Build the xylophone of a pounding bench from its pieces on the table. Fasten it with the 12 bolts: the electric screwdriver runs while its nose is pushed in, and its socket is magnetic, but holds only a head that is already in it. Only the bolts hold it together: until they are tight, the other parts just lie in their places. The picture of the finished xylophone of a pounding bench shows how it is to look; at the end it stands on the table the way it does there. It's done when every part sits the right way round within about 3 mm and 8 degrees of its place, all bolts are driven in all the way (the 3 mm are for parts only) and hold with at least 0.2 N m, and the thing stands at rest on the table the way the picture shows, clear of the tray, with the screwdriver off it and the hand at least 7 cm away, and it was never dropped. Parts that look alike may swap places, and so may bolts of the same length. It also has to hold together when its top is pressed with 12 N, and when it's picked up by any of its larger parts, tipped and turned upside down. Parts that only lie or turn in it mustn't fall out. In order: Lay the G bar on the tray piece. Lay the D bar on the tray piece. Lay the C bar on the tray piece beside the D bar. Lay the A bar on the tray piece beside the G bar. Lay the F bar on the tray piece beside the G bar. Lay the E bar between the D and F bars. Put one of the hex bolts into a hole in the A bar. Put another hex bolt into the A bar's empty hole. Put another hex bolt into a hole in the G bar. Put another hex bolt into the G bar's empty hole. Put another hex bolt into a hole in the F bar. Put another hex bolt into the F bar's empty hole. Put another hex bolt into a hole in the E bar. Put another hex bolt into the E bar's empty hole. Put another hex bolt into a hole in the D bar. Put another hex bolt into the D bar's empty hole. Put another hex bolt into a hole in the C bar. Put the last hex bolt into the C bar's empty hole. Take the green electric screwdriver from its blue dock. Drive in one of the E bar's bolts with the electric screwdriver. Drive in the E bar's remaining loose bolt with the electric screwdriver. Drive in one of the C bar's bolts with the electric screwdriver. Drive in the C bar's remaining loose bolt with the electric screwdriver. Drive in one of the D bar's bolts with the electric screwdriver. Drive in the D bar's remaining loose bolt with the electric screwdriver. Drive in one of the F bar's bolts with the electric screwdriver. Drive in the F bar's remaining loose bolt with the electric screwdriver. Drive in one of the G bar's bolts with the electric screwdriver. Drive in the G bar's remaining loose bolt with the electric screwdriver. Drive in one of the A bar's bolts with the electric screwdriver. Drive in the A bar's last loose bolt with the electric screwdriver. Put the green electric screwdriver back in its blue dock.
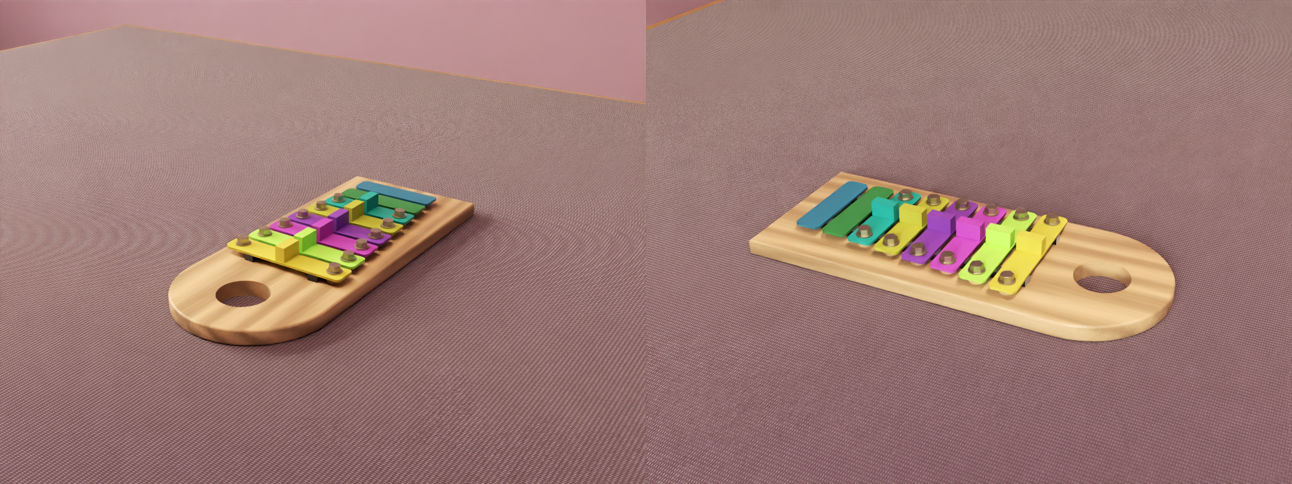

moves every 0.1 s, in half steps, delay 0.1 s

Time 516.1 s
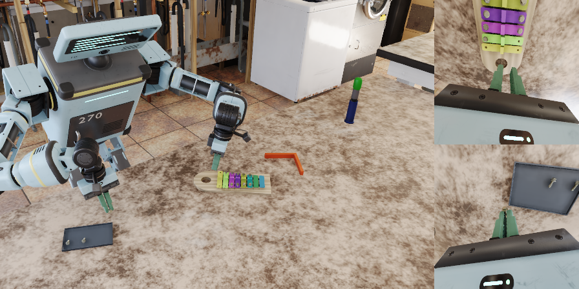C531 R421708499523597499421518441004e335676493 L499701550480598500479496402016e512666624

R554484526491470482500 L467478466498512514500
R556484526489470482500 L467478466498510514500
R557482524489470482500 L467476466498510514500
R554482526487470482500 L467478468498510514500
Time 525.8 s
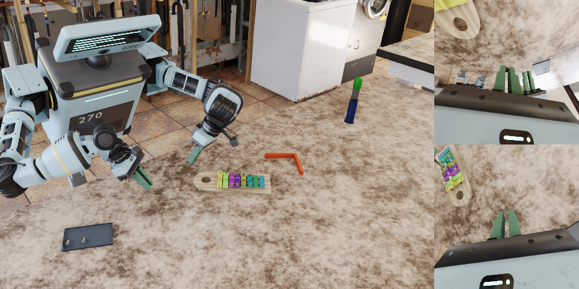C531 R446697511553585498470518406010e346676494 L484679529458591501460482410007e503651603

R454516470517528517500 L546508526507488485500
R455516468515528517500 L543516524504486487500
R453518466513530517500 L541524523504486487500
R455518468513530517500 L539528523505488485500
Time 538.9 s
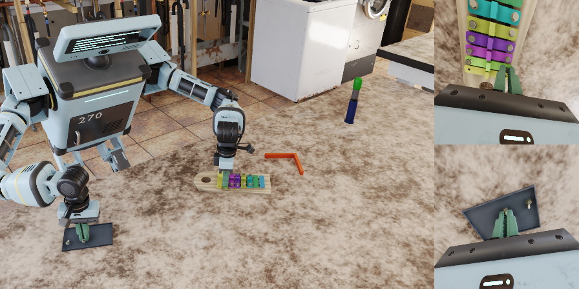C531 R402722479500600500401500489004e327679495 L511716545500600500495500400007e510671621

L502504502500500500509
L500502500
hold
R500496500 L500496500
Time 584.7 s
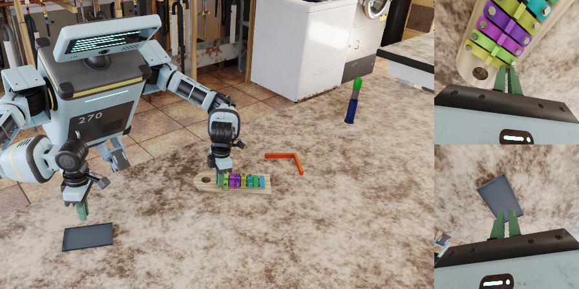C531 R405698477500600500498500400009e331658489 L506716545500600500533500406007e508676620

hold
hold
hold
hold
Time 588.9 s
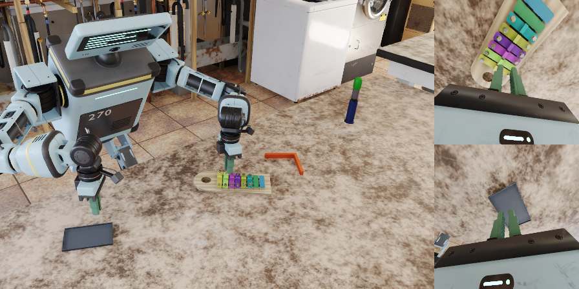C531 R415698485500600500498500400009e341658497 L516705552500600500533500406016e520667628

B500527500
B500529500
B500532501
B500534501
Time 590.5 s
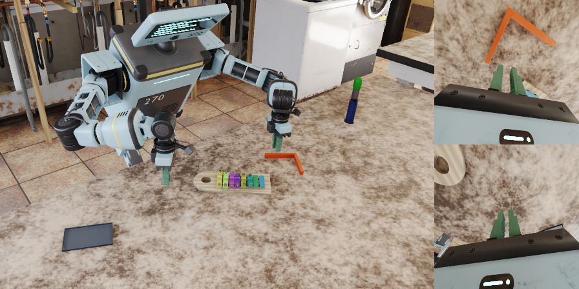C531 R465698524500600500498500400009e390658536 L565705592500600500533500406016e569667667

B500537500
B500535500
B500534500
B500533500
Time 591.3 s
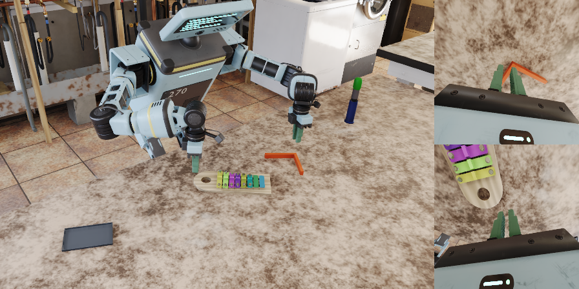C531 R487698542500600500498500400009e412658553 L587705609500600500533500406016e591667684

B500521500
B500519501
B500516501
B500513500
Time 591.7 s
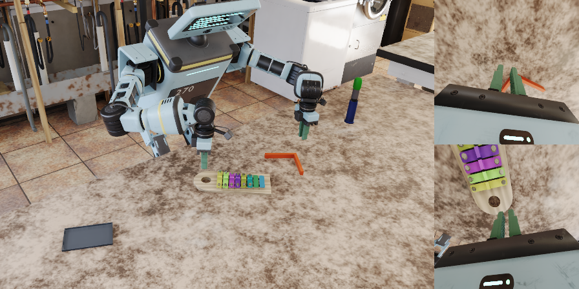C531 R493698547500600500498500400009e419658558 L594705615500600500533500406016e597667690

B500510500
B500508500
B500505500
hold
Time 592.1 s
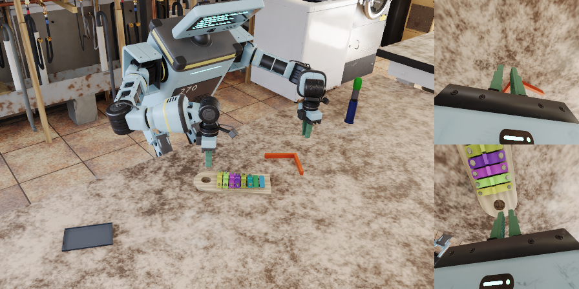C531 R496698549500600500498500400009e421658561 L596705617500600500533500406016e600667692

hold
hold
hold
hold
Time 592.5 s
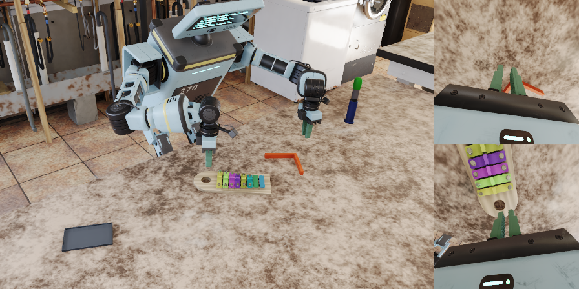C531 R496698549500600500498500400009e421658561 L596705617500600500533500406016e600667692

hold
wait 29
L504494503500500500540
L510486510500502500540e510478512
L521470520500502500540
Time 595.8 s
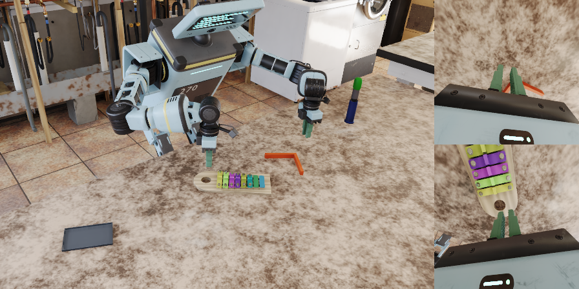C531 R496698549500600500498500400009e421658561 L597704618500600500533500405030e601665693

L531454530500502500532e517462529
L542440540500504500500e520448538
L548430549500506500500e520436546
L550428553e518440550
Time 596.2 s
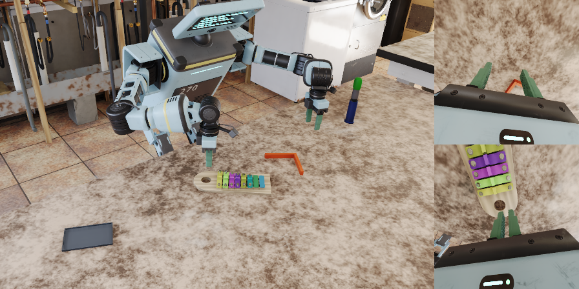C531 R496698549500600500498500400009e421658561 L606692626500600500530500405062e605655701

L551432556500504500500e514446549
L555436556500506500500e508452548
Re500496500 L559436555500506500500
L563440556502504500500e503456539
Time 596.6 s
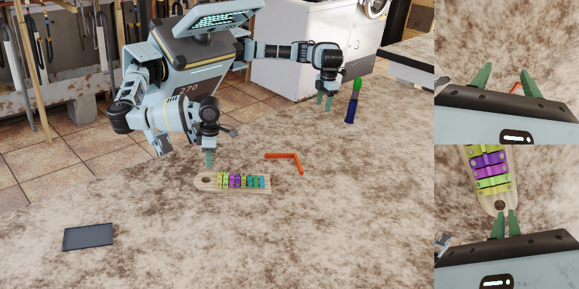C531 R496697549500600500498500400009e421657561 L617677638500600499526499403062e607645711

L565448558502504500500e501454541
Re500498500 L565440560500506500500e499450542
L567454568500506500500
L569462569500504500500
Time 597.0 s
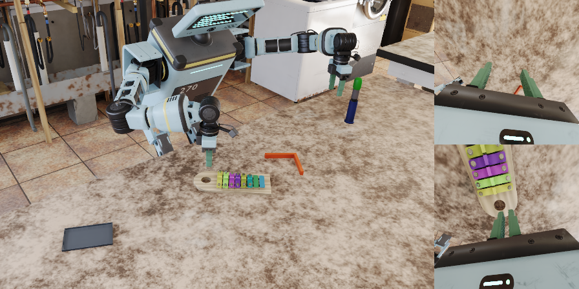C531 R496698549500600500498500400009e421658561 L631666651500600500522500403062e607637720

L572464567500504500500
L573474570502504500500e498486524
Re500500500 L575482570500506498500
L575492570500506498500e497492518
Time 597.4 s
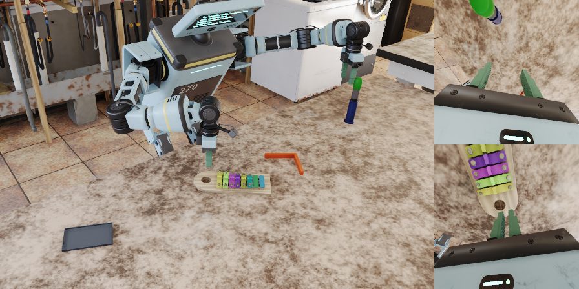C531 R496698549500600500498500400009e421657561 L647660666500600499519499402062e607634725

L573504573502504500500
L566504566500504498500
L555520558500504498500
L539526543
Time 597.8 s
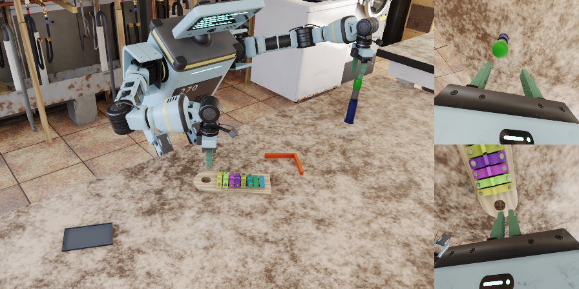C531 R496698549500600500498500400009e421658561 L661662681499600500515500401062e607634728

L522528524
L510522510
L504510503500502500500
hold
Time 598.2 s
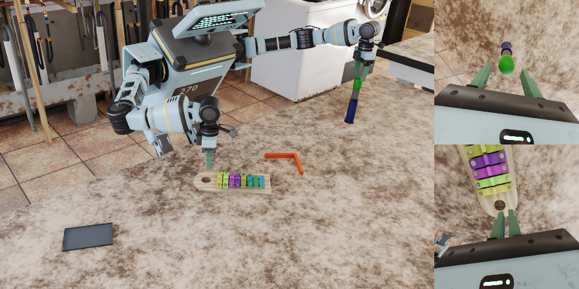C531 R496698549500600500498500400009e421658561 L664666684500600500515500401062e607636729

hold
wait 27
L500502500
L500510500
L500518500
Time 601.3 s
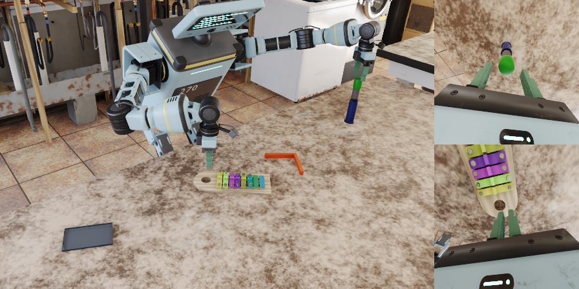C531 R496698549500600500498500400009e421658561 L664667684500600500514500401062e607637729

L500530500
L498542502
L498550500
L500550498e500514512
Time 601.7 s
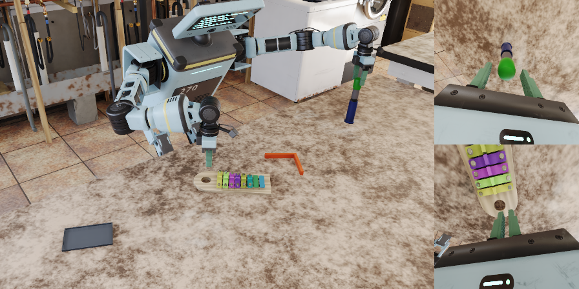C531 R496698549500600500498500400009e421658561 L664674684500600500514500401062e607641732

L502544498
L500536500
L500528502
L500516500500498500500
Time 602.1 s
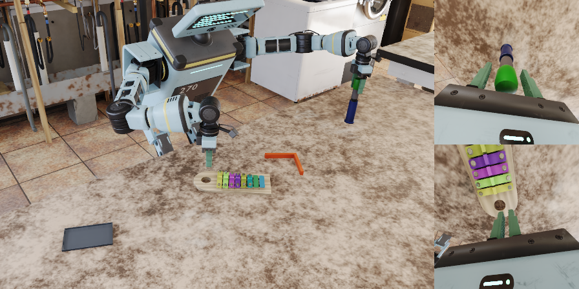C531 R496698549500600500498500400009e421658561 L664683684500600500514500401062e607643734

hold
hold
L500500500500500500460
L500500500500500500460
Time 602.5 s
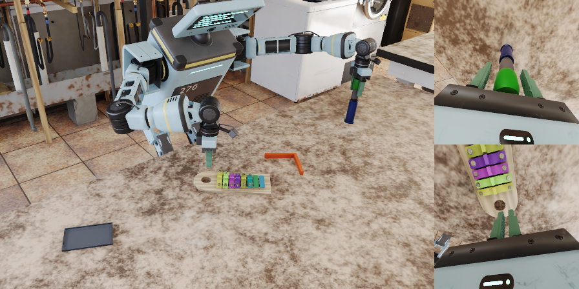C531 R496698549500600500498500400009e421658561 L664684684500600500515500401062e607643734

L500500500500500500460
L500500500500500500460
L500500500500500500490
L500500500500500500490
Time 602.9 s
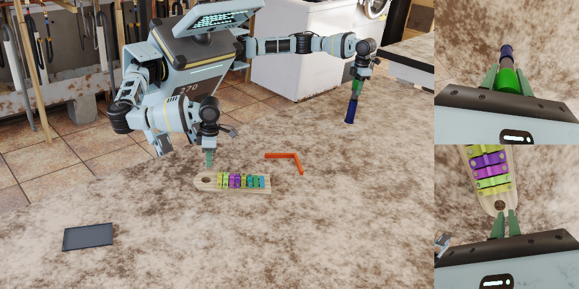C531 R496698549500600500498500400009e421658561 L664684684500600500515500401038e607643734

L500500500500500500490
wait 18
L500494500
L500488500
L500474500
L498462500
L498452498
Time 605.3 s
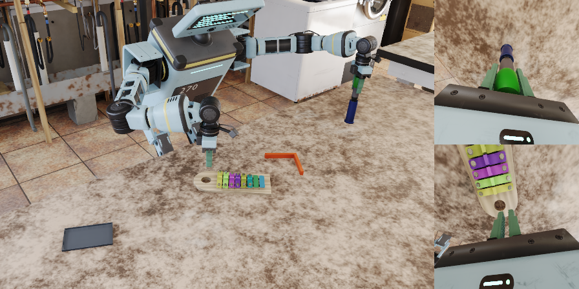C531 R496698549500600500498500400009e421658561 L664680684499600500515500401038e607642733

L500450498
L500450498
L498448500
L498446502
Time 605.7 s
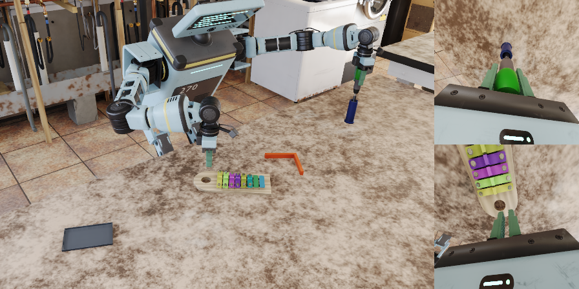C531 R496698549500600500498500400009e421658561 L664669684499600500515500401038e607638730

L500448500
L502448500
L502450500e495468481
L502452502
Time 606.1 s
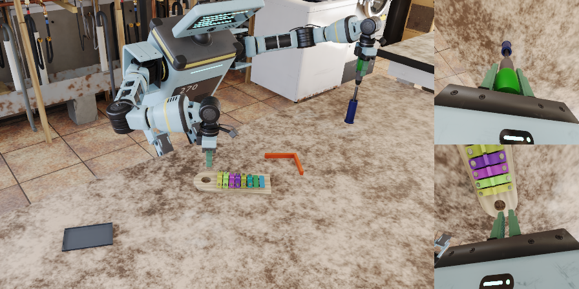C531 R496698549500600500498500400009e421657561 L664659684499600500515500401038e606632726

L500456502
L500466500
L500476500
L500486500
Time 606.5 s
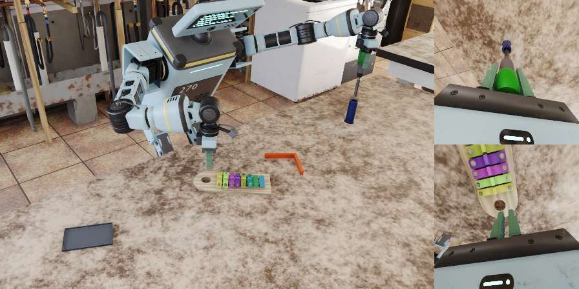C531 R496698549500600500498500400009e421657561 L664651684499600500515500401038e606628723

hold
hold
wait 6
B500498500
B500495500
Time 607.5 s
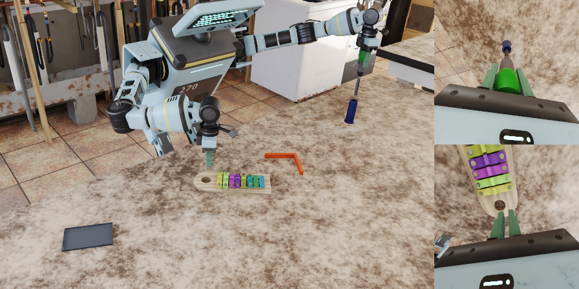C531 R496698549500600500498500400009e421657561 L664651684500600500515500401038e605628722

B500490500
B500486500
B500481500
B500478499
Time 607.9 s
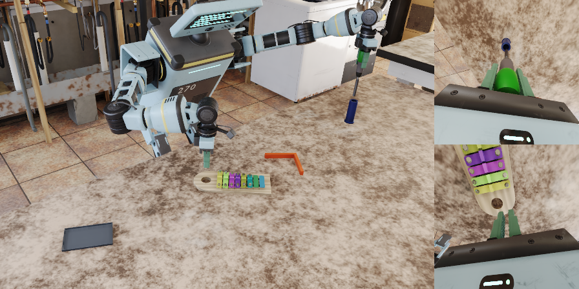C531 R492698546500600500498500400009e417657557 L661651681499600500515500401038e601628719

B500474499
B500472499
B500469500
B500467500
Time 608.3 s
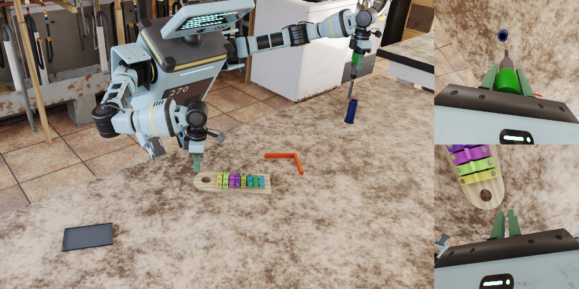C531 R483698539500600500498500400009e407657550 L652651674500600500515500401038e592628711

B500465500
B499463499
B499462499
B500461499
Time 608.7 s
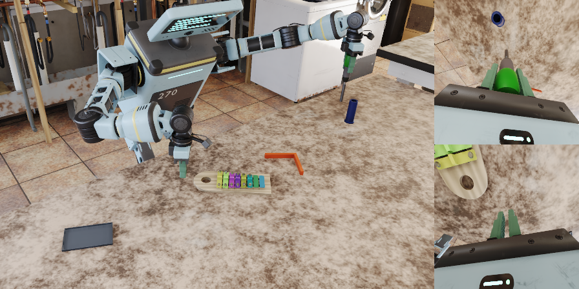C531 R471698529500600500498500400009e394657540 L640651664499600500515500401038e579628701

B500461500
B500463500
B500464499
B500465499
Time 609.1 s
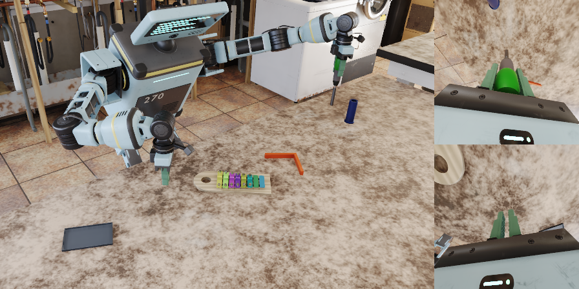C531 R457698519500600500498500400009e381657530 L626651653500600500515500401038e566628691

B500466499
B500469500
B500472500
B500475500
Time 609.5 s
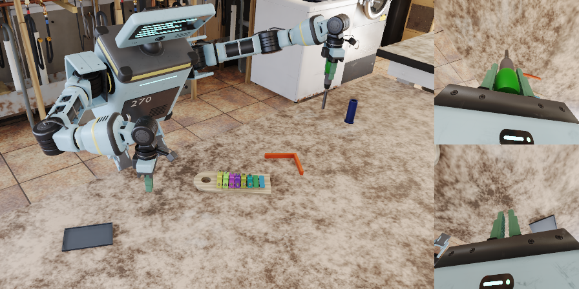C531 R446698510500600500497500400009e370657522 L615651644500600500515500401038e556628682

B500478499
B500482499
B500486500
B500491500
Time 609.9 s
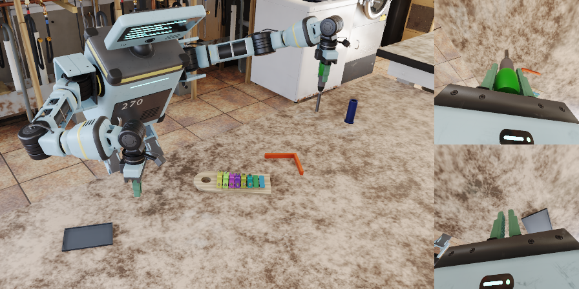C531 R439698505500600500497500400009e364657517 L608651638500600500514500401038e549628677

B500495500
hold
hold
hold
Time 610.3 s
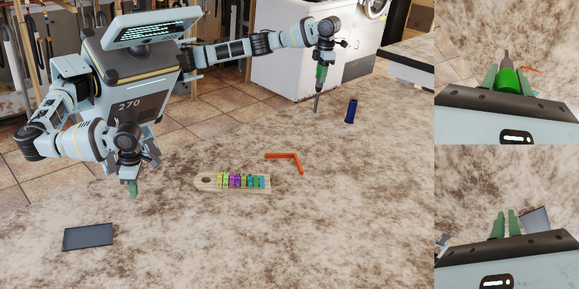C531 R437698504500600500497500400009e363657516 L607651637500600500514500401038e548628676

hold
hold
hold
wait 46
R502500502500500500538 L496498497500502500500
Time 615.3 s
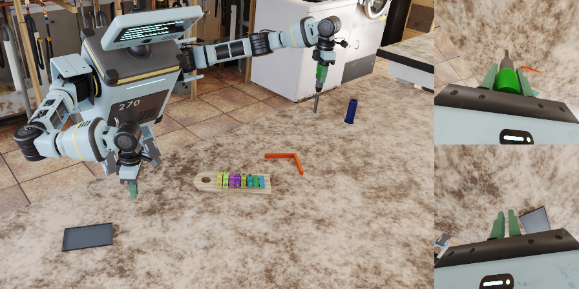C531 R437698504500600500497500400009e363657516 L607651637500600500514500401038e548628676

R507500507501500496500 L488500488500506500500
R514498513499500492500 L476504476500512500500
R525496521500500490500 L460506461500518500500e502508513
R533496530498500486500 L448508448500524500500e500502512
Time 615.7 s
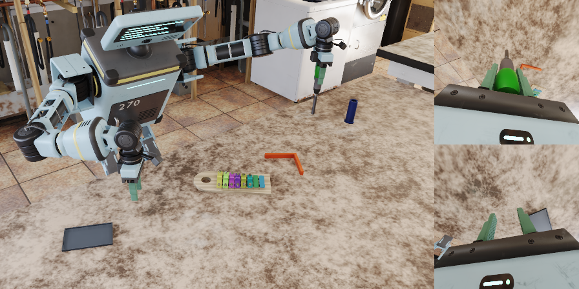C531 R441698506505600500497500400047e363658516 L602652632500600500506500400038e549629678

R540498537499500482500 L440512437500530500500e499498504
R541502542499502482500 L435516430500532502500
R545500542499502480500 L431514427500532502500
R545502542499500480500 L430516425500532500500e499494484
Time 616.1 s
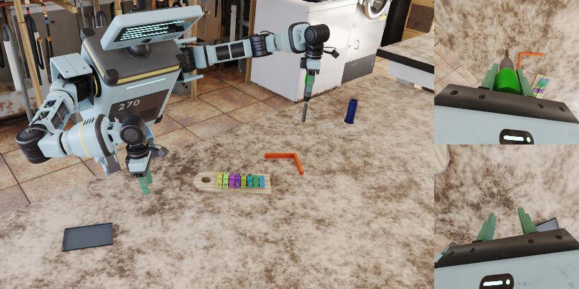C531 R450697515518598499496499400047e364660516 L589655618500600500483500401038e549630677

R543502542499500480500 L431514427498532500500
R543504542499500480500 L431510429498534502500e497492471
R545508544499500480500 L429514429500534502500
R547504543499500480500 L429512427500532500500
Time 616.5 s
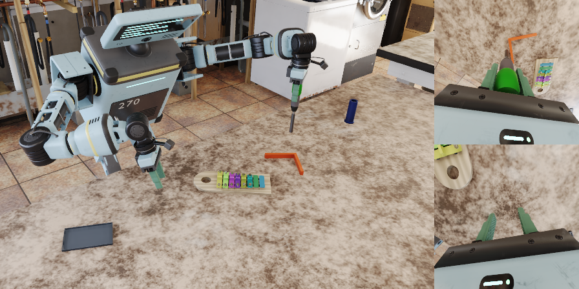C531 R459699524533595498496499400047e367664517 L574659602499600500459500409038e549629671

R546504540499500480500 L429510429500532500500
R544508540499500482500 L429512429500532500500e490496452
R543508542499500480500 L429514429500534500500
R541508542499500480500 L431514431500532500500
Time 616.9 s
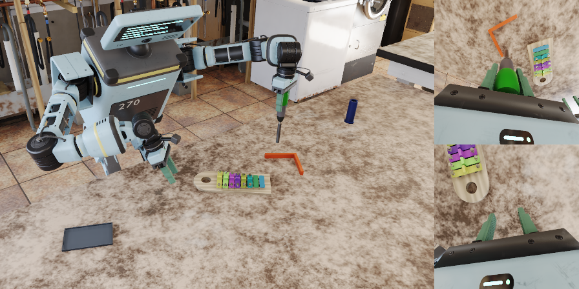C531 R469700533546589498496500400047e371669518 L559662587500600501438500421038e547629660

R542508540499500480500 L431514429498532500500
R542516538499502482500 L433512430498532500500e480496440
R544516538499502482500e519526509 L433512430500532500500
R544516540499500480500 L431512429500532500500
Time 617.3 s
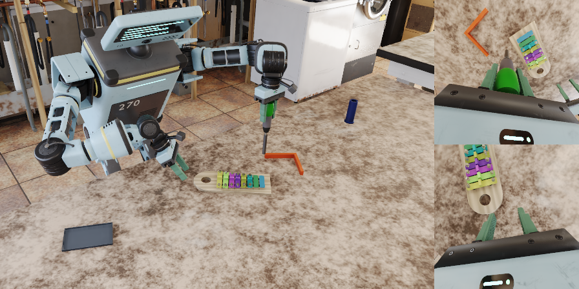C531 R479703542558581497495500400047e375675520 L544665571500600500421500438038e543629646

R544516538499500480500 L431514431500532500500
R544520540499500480500 L429516431500534500500
R544516540497500479500 L429512431500534500500
R540518537499500482500 L434514434500530500500
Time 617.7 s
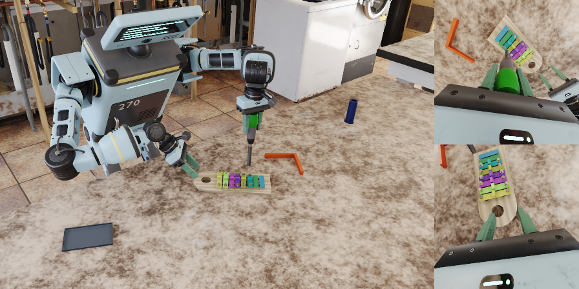C531 R488706550570572496495500400047e380682524 L529669556500600501408500460038e535630631

R537522533499500484500 L442518439498528500500e457502444
R532528524500500488500e517530517 L452522451498522500500
R528530515499500492500 L469522466498514500500
R525524506 L483518481500508500500
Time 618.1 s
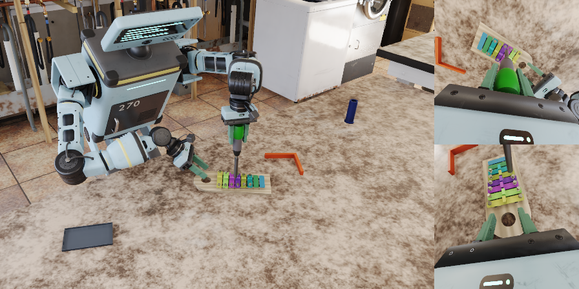C531 R496712555576565496495500400047e384689528 L519673545500600500403500475038e527631621

R516526503500500498500 L495520493500504500500
R510516500 L498514498
hold
hold
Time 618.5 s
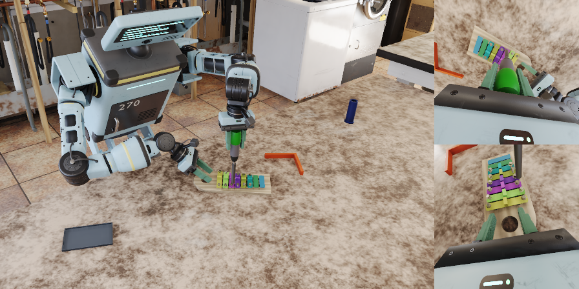C531 R498716556577564496495500400047e385691530 L518677544500600500403500477038e527633620

hold
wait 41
R498504498 L499500504
R496508497 L497502506
R496510497 L497502506500500502500
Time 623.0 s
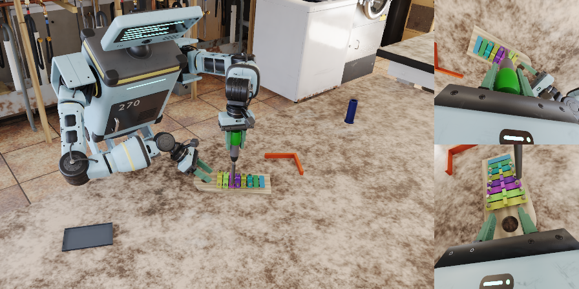C531 R498716555577564496495500400047e384692530 L518677545500600500403500477038e527633621

R498510500 L497502506
R498508500 L499504506
R500506500 L499504504
R500508500 L500504500
